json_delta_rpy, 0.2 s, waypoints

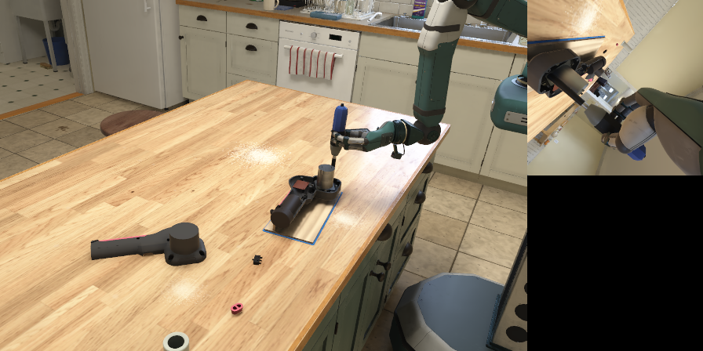R 479 357 181, 99 12 -1, -12 99 2, 26, tips 15 28 124, 23 68 125, 6 68 125. Base. Camera 85 1429 653, 44 -76 -47, -85 -52 4

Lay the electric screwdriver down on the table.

{"arm": {"position": {"x": -0.2, "y": -1.2, "z": 3.8}, "rotation": {"roll": -0.2, "pitch": 0.2, "yaw": 0.0}, "grip": 0.12, "thumb": {"thumb_x": 5.1, "thumb_y": 33.0, "thumb_z": -13.9}, "index": {"index_x": -1.2, "index_y": -18.0, "index_z": -5.9}, "middle": {"middle_x": -0.5, "middle_y": -14.3, "middle_z": -5.1}}}
